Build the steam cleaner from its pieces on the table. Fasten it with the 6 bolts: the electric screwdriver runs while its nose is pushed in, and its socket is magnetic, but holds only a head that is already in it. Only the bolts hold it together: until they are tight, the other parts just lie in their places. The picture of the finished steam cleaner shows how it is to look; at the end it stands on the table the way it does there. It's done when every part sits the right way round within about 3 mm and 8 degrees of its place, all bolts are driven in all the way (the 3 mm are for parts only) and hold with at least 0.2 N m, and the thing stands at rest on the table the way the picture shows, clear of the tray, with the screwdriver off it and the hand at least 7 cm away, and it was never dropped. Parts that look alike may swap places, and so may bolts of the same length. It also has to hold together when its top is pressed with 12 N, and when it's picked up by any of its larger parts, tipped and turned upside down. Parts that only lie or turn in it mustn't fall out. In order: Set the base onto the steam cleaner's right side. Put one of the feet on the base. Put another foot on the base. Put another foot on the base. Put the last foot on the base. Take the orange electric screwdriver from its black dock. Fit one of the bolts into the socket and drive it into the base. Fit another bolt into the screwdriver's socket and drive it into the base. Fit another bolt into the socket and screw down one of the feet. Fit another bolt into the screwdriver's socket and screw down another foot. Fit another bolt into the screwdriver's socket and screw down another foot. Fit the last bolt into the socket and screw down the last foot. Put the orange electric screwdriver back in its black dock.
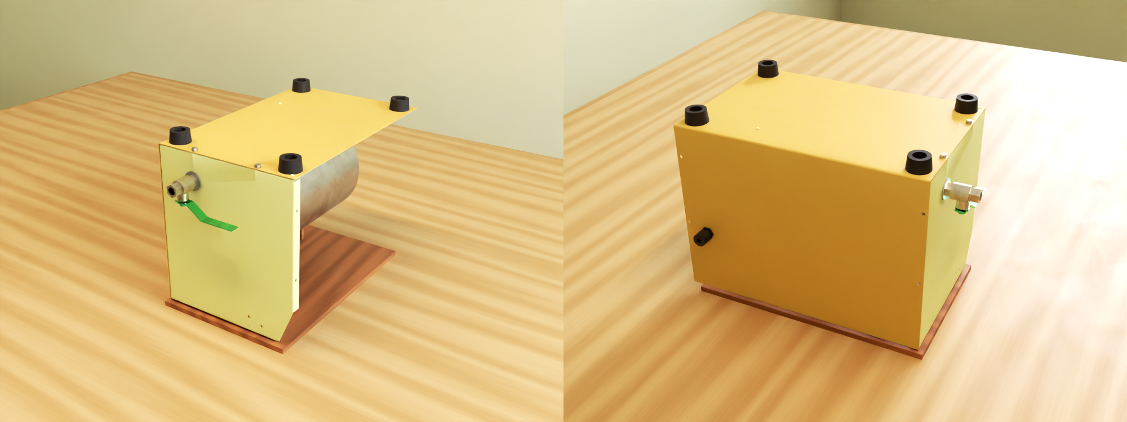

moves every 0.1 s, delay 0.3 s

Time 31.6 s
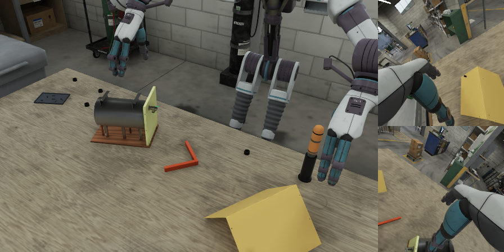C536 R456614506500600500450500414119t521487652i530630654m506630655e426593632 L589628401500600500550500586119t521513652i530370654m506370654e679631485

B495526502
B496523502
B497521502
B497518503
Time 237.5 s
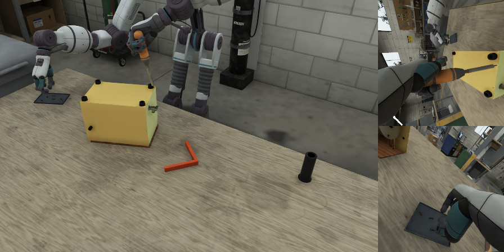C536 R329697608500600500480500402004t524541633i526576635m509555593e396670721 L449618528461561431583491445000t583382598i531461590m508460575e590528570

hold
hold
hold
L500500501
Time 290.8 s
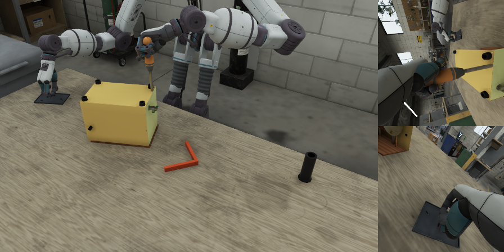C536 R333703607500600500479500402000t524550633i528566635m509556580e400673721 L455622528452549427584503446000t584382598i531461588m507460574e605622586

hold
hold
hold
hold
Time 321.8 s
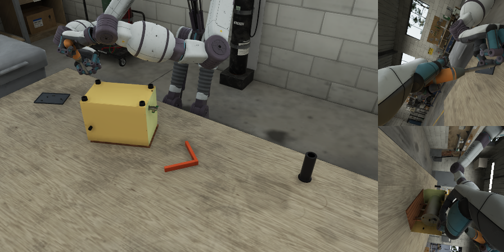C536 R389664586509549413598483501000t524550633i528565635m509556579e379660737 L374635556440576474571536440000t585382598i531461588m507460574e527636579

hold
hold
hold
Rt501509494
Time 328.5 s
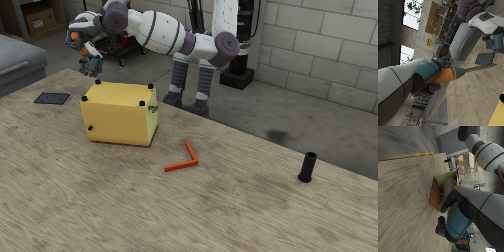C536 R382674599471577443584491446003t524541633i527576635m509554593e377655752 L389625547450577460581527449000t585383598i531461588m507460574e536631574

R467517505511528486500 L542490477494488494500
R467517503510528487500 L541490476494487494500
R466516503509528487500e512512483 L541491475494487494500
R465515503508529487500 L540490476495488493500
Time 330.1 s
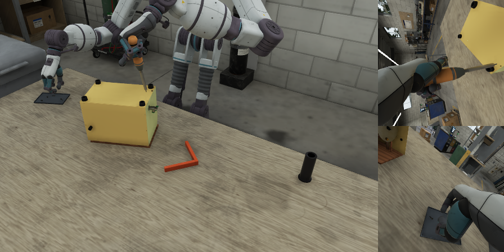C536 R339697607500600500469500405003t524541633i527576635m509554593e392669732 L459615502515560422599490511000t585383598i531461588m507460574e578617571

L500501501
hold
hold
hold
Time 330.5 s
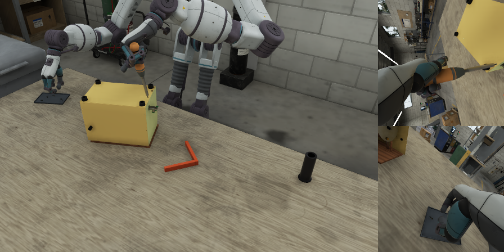C536 R339697607500600500469500405003t524541633i527576635m509554593e392669732 L459618502516560421599490512000t585383598i531461588m507460574e579618572

hold
hold
hold
hold
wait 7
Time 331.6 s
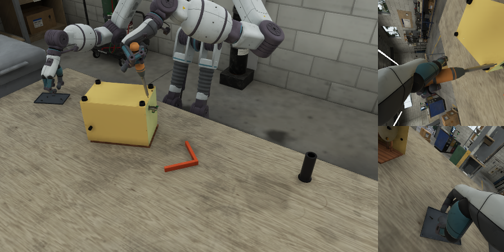C536 R339697607500600500469500405003t524541633i527576635m509554593e392669732 L459618502516560421599490512000t585383598i531461588m507460574e579618572

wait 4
L500501500
L499504498
L499506498
L499506499
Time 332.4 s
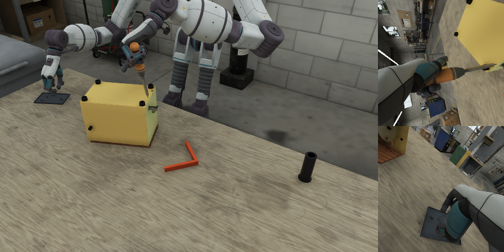C536 R339697607500600500469500405003t524541633i527576635m509554593e392669732 L459618502515560421599490512000t585383598i531461588m507460574e579618572

L500505499
L500503500
L500502500
L500502500501500500500
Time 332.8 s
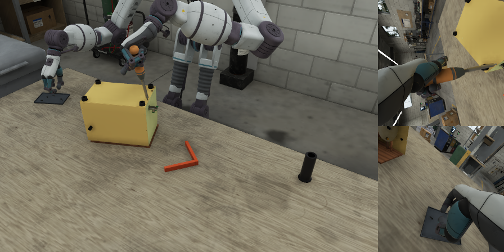C536 R339697607500600500469500405003t524541633i527576635m509554593e392669732 L459621501516560421599490512000t585383598i531461588m507460574e579619572

L500501500
L500500500
L499500499
L499499499
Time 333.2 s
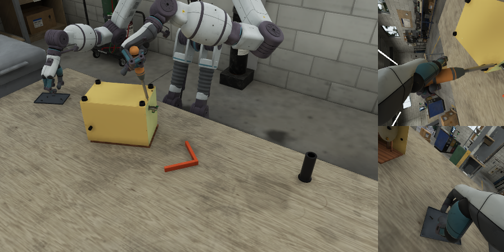C536 R339697608500600500469500405003t524541633i527576635m509554593e392669732 L459621501516561422599490512000t585382598i531461588m507460574e579619572

L499499499
L499499499
L499499499
L499500499
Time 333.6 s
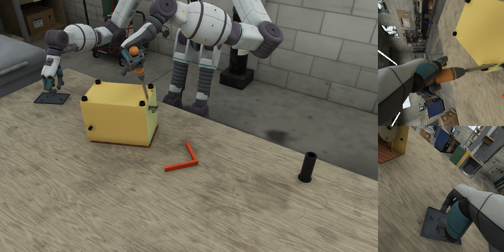C536 R339697607500600500469500405003t524541633i527576635m509554593e392669732 L459621501516561422599489512000t585383598i531461588m507460574e578619572

L499500499
hold
L500499501498500501500
L503497505496500503500
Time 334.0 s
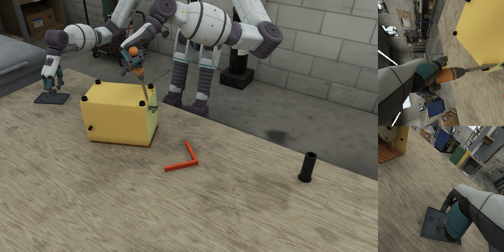C536 R339697607500600500469500405003t524541633i527576635m509554593e392669732 L458622500516561422599489512000t585383598i531461588m507460574e578619572

L506497509495500504500
L507497510494500504500
L507498510494500504500
L506498510494500504500
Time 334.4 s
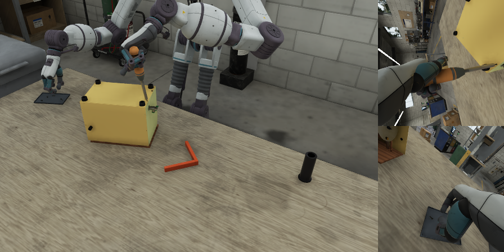C536 R339697607500600500469500405003t524541633i527576635m509554593e392669732 L459621501514558420599492512000t585383598i531461588m507460574e579620573

L506498510494499504500
L506498510495499504500
L505498509496500503500
L503499505
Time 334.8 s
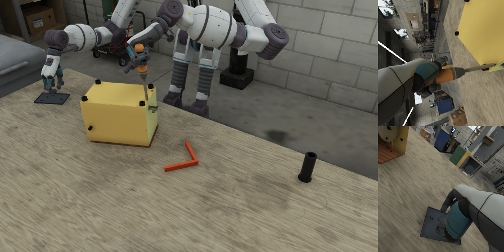C536 R339697607500600500469500405003t524541633i527576635m509554593e392669732 L462620505511551415599499512000t585383598i531461588m507460574e586623576

hold
L499501500
L499502500
hold
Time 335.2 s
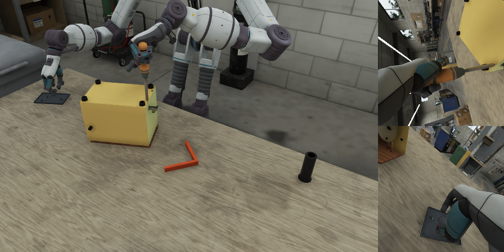C536 R339697607500600500469500405003t524541633i527576635m509554593e392669732 L463619508509547412599503512000t585383598i531461588m507460574e590625580

hold
hold
hold
hold
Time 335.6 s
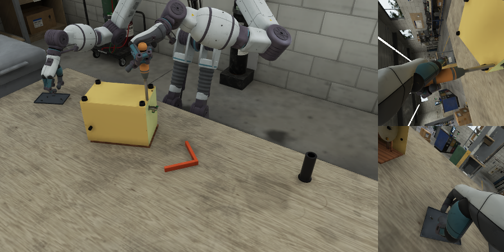C536 R339697607500600500469500405003t524541633i527576635m509554593e392669732 L463620508510547412599503512000t585383598i531461588m507460574e590625579

hold
Le488529513
Le488528513
L500500501e488528513
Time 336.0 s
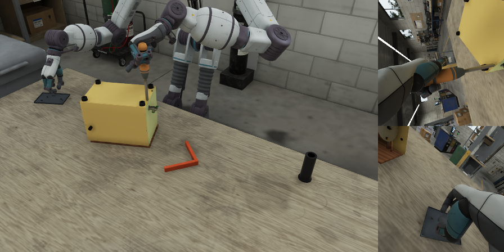C536 R339697607500600500469500405003t524541633i527576635m509554593e392669732 L463620508510547412599503512000t585383598i531461588m507460574e590625579

hold
hold
L500498500
hold
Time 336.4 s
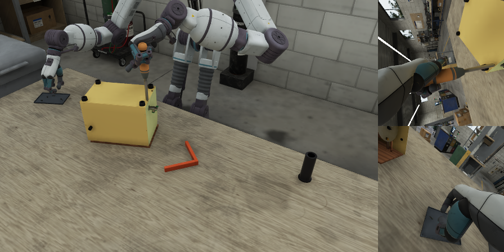C536 R339697607500600500469500405003t524541633i527576635m509554593e392669732 L463620508509547412599503512000t585383598i531461588m507460573e588630581

L500500501
L500500501
hold
hold
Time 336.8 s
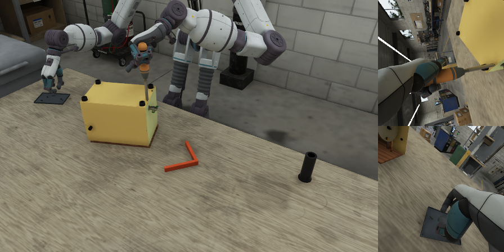C536 R339697607500600500469500405003t524541633i527576635m509554593e392669732 L463620508510547412599503512000t585383598i531461588m507460574e586632583

hold
L500501500
L500503499
L501503499
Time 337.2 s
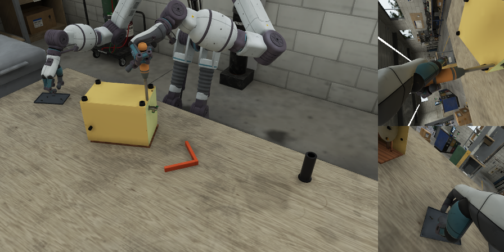C536 R339697607500600500469500405003t524541633i527576635m509554593e392669732 L463620508510547412599503512000t585383598i531461588m507460574e586632583

L501503499
L500504498
hold
L500503499
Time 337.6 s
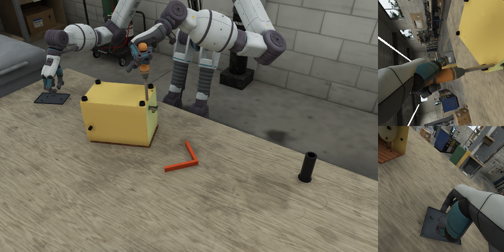C536 R339697608500600500469500405003t524541633i527576635m509554593e392669732 L464620507509547412599503513000t585383598i531461588m507460574e586632583

L500503499
L500504499499500500500
hold
L500503499
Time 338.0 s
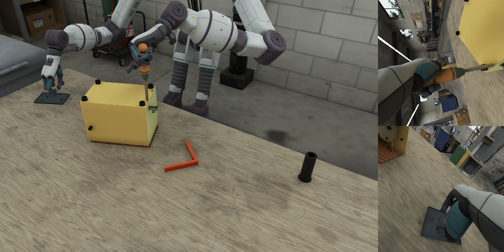C536 R339697608500600500469500405003t524541633i527576635m509554593e392669732 L464620507509548413599503513000t585383598i531461588m507460574e586632583

hold
hold
hold
hold
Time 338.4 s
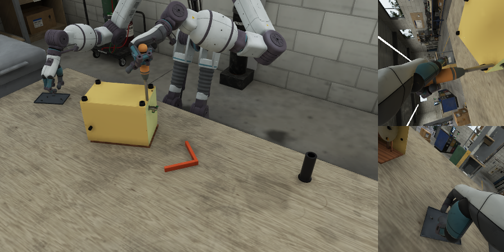C536 R339697608500600500469500405003t524541633i527576635m509554593e392669732 L464621507509548413599504513000t585383598i531461588m507460574e586632583

L500503499e499508505
hold
L500504499
hold
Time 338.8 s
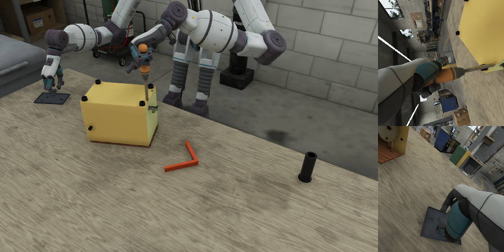C536 R339697608500600500469500405003t524541633i527576635m509554593e392669732 L464621507509548413599504513000t585383598i531461588m507460574e586632583

hold
L500504499
hold
hold
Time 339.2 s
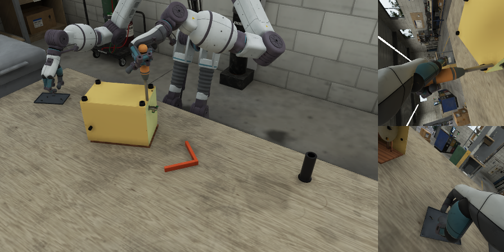C536 R339697608500600500469500405003t524541633i527576635m509554593e392669732 L464621507509548413599504513000t585383598i531461588m507460574e586634584

hold
hold
hold
R501505499 L500504500
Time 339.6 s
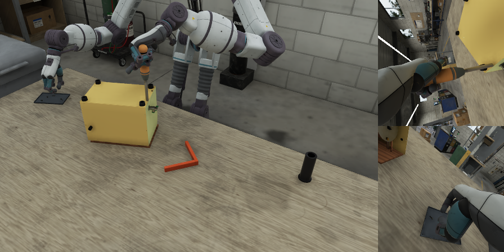C536 R339697608500600500469500405003t524541633i527576635m509554593e392669732 L464621507509548413599504513000t585383598i531461588m507460574e586634584

R503512498500501500500
R506519497500502499500
R509524495500502500500
R508524496500502500500
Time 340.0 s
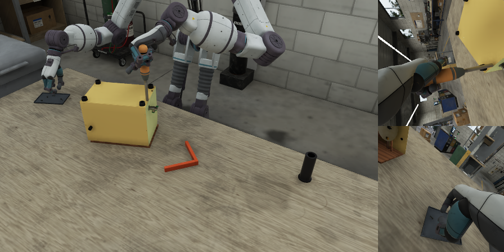C536 R340699607500600500469500405003t524541633i527576635m509554593e392669732 L464622507509548413599504513000t585383598i531461588m507460574e586634584

R505518497 L499504499
R501510499
R499506499
R499504499
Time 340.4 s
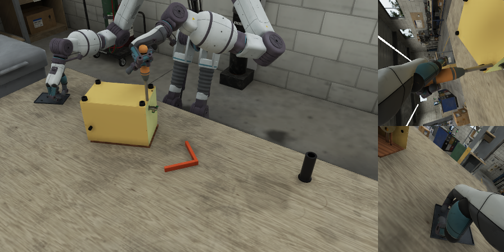C536 R343708606501600500466500406003t524541633i527576635m509554593e397672732 L464622507509548413599504513000t585382598i531461588m507460574e586634584

L500504499
hold
hold
Ri499501501 L499504499
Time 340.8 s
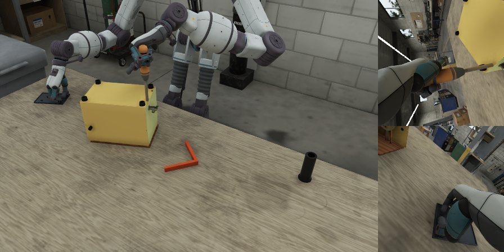C536 R343710606500600499466500406003t524541633i527575635m509554593e398672732 L464622507509548413599504513000t585382598i531461588m507460574e586634584

Rt500499500
hold
Ri499502502
L499504499
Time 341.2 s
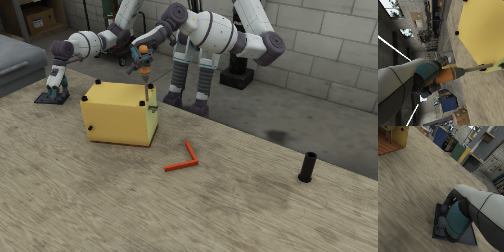C536 R343710606500600499466499406003t524541633i527575635m509554593e398672732 L464622507509548413599504513000t585382598i531461588m507460573e586635584

hold
Rt500503500i500499501
Rt500505500i500496501
Rt500505500
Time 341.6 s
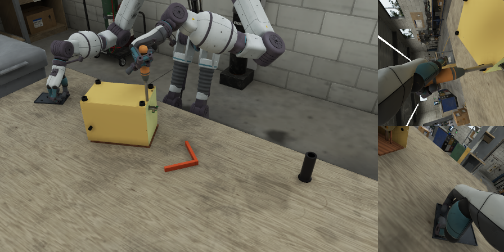C536 R343710606500600499466499406004t524540633i527575635m509554593e398672732 L464622507510548413599504513000t585382598i531461587m507460573e586635584

Rt500504500i501496500
Rt500503500i501496501
Rt500503500i500496501
Rt500503500i500496501
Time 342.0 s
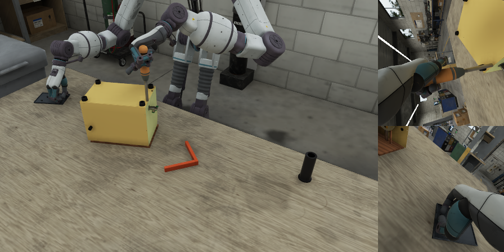C536 R343710605500600499466499406000t524545633i527571635m509554593e398672732 L464622507509548413599504513000t585382598i531461588m507460573e586635584

Rt500504500
Rt500500499i500500501
Rt500502498i500498499m500500498
Rm500500496
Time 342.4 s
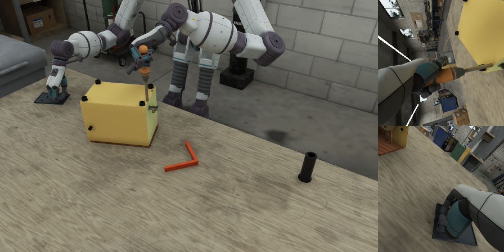C536 R343710605501600499466500406000t524548633i528566635m509554593e398672732 L464622507509548413599504513000t585382598i531461588m507460573e586635584

hold
Rm500500496
Rm500500496
Rm500500496
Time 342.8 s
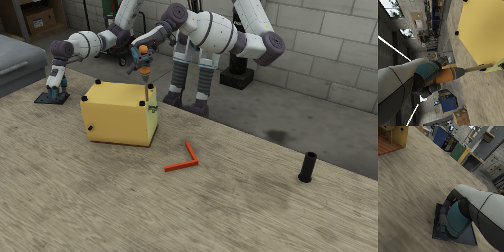C536 R343710605501600499466500406000t524549632i528566634m509554590e398672732 L464622507509548413599504513000t585382598i531461588m507460573e586635584

Rm500500497
R500502501
R500500500
R499498500
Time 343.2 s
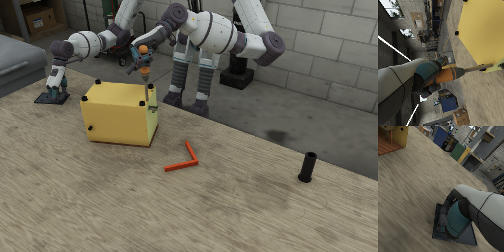C536 R343710605501600499466500406000t524549632i528566634m509554585e398672732 L464622507509548413599504513000t585382598i531461588m507460573e586635584

R499494499i501497499m500501499
R500489499t501503499m500501498
R500486499i501496498m500501498
R500486500t501505498m500500497
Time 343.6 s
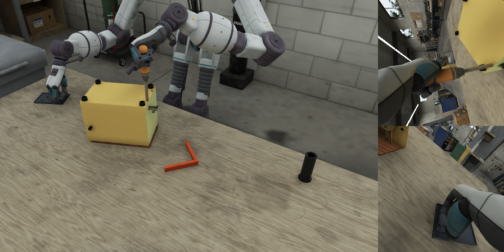C536 R343709606501600500466500406000t524549632i528566635m509554584e398672732 L464622507509548413599504513000t585382598i531461588m507460573e586635584

Rm500500497
R500499500 L500505499
hold
Rm500501499
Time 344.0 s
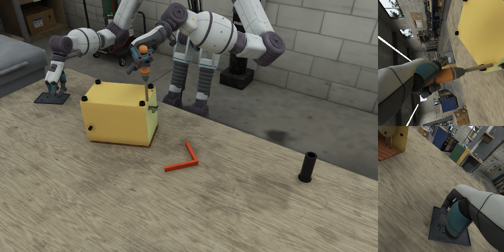C536 R343703606500600500466500406000t524549633i528565635m509555581e396671732 L464622507509548413599504513000t585382598i531461588m507460573e586634584

R500501499
hold
hold
hold
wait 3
